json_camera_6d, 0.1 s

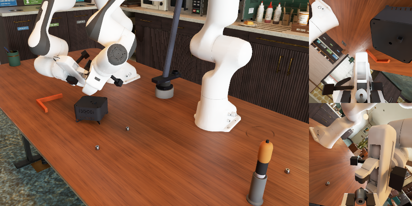R -278 -119 1160, 89 20 -41, -29 -45 -85, 16. L -250 -117 1145, -46 15 87, -36 87 -34, 28. Camera 1368, 1 -90 -43
{"right": {"position": [-0.278, -0.119, 1.160], "rotation": [0.351, -0.873, 0.339, -0.292, -0.446, -0.846], "gripper": 0.016}, "left": {"position": [-0.250, -0.117, 1.145], "rotation": [0.808, 0.474, 0.349, -0.363, 0.868, -0.339], "gripper": 0.028}}

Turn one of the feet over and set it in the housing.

{"right": {"position": [-0.292, -0.117, 1.166], "rotation": [0.379, -0.861, 0.338, -0.259, -0.450, -0.855], "gripper": 0.011}, "left": {"position": [-0.237, -0.117, 1.119], "rotation": [0.807, 0.471, 0.355, -0.357, 0.869, -0.342], "gripper": 0.032}}
